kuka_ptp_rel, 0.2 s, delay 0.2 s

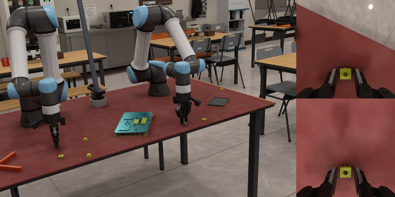R joints -17 8 134 142 90 84, 479 -408 792, 0 -1 -100, -98 19 0, 30. L joints 6 27 107 133 90 31, 618 227 791, 0 0 -100, 42 -91 0, 30. Camera 1955 -729 1427, -83 47 -30, 50 86 -6

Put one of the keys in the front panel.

L: PTP_REL {A1 0.00, A2 -0.20, A3 -0.08, A4 -0.28, A5 0.00, A6 0.00}
L: GRIP(12.7)
